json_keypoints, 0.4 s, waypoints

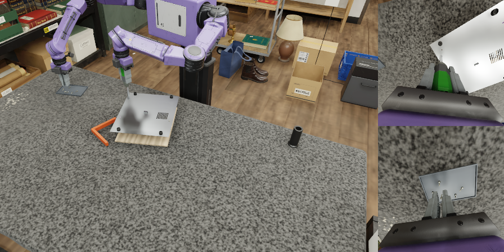R 549 -417 48, 3 1 -100, -43 90 0, 12. L 465 -6 189, -1 0 -100, 18 98 0, 33. Base. Camera 1252 941 919, -62 -45 -65, -60 80 1
{"right": {"points": [544.7, -418.3, 167.7, 555.6, -430.9, 47.8, 542.0, -402.4, 47.7]}, "left": {"points": [466.3, -6.0, 308.8, 469.6, 20.3, 188.8, 460.1, -32.2, 188.8]}, "base": [0.0, 0.0, 0.000]}

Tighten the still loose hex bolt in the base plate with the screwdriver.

{"right": {"points": [544.5, -418.8, 167.4, 556.0, -431.0, 47.5, 542.3, -402.5, 47.5]}, "left": {"points": [467.1, -6.0, 305.6, 468.9, 15.4, 185.5, 461.2, -27.1, 185.6]}, "base": [-0.1, 0.0, 0.000]}
